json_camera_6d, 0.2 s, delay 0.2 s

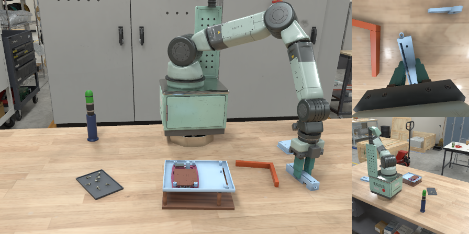R 423 187 1071, -1 93 36, 96 -9 27, 28. Camera 573, 1 -94 -35
{"arm": {"position": [0.423, 0.187, 1.071], "rotation": [-0.286, -0.345, 0.894, 0.958, -0.094, 0.270], "gripper": 0.028}}

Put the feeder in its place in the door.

{"arm": {"position": [0.423, 0.183, 1.070], "rotation": [-0.286, -0.345, 0.894, 0.958, -0.094, 0.270], "gripper": 0.000}}
